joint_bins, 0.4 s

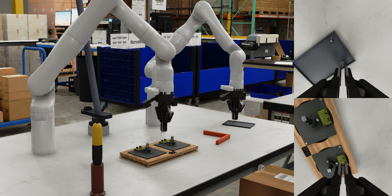R joints 46 38 -8 93 7 49 12, 366 56 861, -1 0 -100, -93 35 1, 6. L joints -79 46 -38 108 42 41 126, 316 676 801, 0 0 -100, -94 34 0, 8. Camera 1469 -1156 1275, -69 70 -18, 71 71 1

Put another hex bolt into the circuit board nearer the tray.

132 143 129 108 129 133 127 0 128 128 128 128 128 128 128 27
